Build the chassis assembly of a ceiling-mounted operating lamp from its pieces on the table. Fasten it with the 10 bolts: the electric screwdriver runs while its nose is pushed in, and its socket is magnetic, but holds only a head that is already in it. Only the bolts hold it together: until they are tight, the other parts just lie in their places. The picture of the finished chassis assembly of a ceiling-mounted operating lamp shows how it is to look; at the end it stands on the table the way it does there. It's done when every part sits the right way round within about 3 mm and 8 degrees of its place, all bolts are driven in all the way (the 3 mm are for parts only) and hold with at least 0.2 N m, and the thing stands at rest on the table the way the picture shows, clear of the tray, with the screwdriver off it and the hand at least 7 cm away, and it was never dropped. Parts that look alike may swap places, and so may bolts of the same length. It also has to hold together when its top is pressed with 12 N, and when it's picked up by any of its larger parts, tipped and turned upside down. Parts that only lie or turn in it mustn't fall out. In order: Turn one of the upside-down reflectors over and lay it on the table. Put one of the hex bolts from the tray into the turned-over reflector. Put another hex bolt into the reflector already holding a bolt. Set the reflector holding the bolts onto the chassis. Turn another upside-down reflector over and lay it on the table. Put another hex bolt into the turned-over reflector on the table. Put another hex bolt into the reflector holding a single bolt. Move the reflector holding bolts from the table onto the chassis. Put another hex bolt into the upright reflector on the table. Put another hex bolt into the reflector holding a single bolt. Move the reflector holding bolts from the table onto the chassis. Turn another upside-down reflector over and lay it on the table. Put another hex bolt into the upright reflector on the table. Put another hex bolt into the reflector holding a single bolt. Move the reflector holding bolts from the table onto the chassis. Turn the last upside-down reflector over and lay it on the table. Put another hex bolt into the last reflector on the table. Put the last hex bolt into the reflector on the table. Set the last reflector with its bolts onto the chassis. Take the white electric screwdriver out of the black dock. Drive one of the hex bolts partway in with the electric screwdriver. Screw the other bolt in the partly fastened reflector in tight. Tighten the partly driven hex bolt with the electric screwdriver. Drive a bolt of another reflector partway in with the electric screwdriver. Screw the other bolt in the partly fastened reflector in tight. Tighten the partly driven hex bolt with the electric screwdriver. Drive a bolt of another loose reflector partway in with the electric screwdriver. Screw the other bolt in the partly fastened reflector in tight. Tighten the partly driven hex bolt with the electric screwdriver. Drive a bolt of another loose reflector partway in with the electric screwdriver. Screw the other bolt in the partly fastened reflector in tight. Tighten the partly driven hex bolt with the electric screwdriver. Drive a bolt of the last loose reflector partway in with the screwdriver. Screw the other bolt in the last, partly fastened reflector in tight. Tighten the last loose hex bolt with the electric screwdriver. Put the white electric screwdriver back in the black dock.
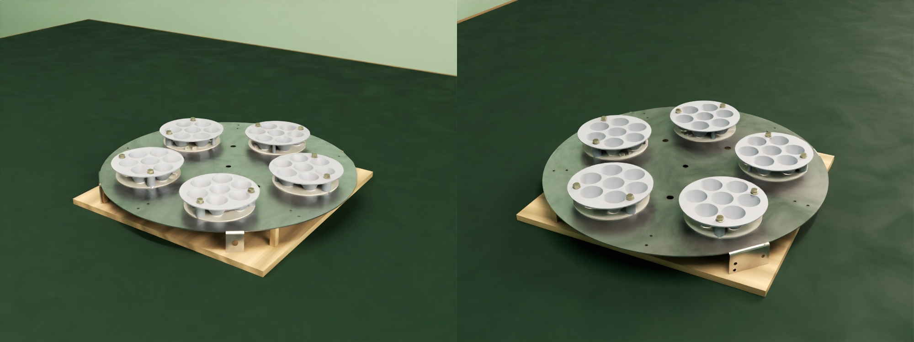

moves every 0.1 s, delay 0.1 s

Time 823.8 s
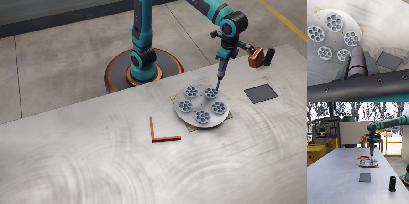C551 R583710472501600499560501580033

hold
hold
hold
hold
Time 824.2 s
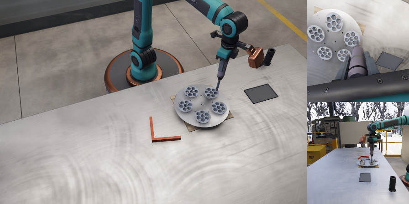C551 R583710472501600499560501580033

hold
hold
hold
hold
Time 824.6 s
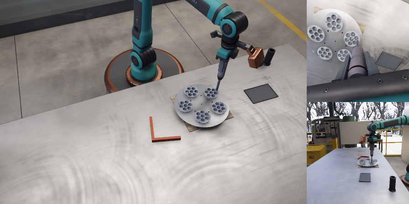C551 R583710472501600499560501580033

hold
hold
hold
hold
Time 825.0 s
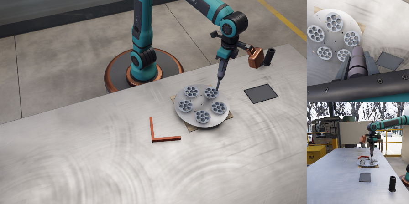C551 R583710472501600499560501580033

hold
hold
hold
hold
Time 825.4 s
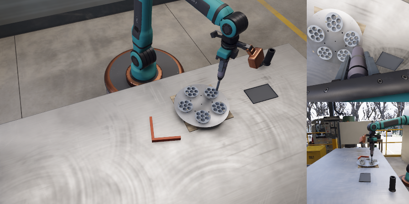C551 R583710472501600499560501580033

hold
hold
hold
hold
